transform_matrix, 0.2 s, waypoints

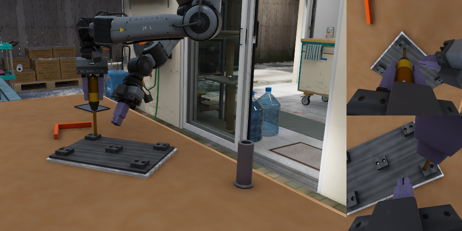R 266 16 77, 50 36 -79, 56 -83 -2, 2. L 332 -7 161, 0 1 -100, -98 19 0, 35. Base. Camera 517 1144 400, -36 -90 -26, -93 37 1
right matrix: 0.657 0.561 0.503 0.266 0.433 -0.827 0.357 0.016 0.617 -0.017 -0.787 0.077; gripper: 0.002
left matrix: -0.187 -0.982 0.002 0.332 -0.982 0.187 0.014 -0.007 -0.014 0.000 -1.000 0.161; gripper: 0.035
base: 0.000 0.000 0.000

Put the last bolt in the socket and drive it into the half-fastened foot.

right matrix: 0.598 0.572 0.561 0.272 0.411 -0.820 0.399 0.030 0.689 -0.008 -0.725 0.052; gripper: 0.000
left matrix: -0.182 -0.983 0.003 0.330 -0.983 0.182 0.013 -0.006 -0.013 -0.001 -1.000 0.155; gripper: 0.026
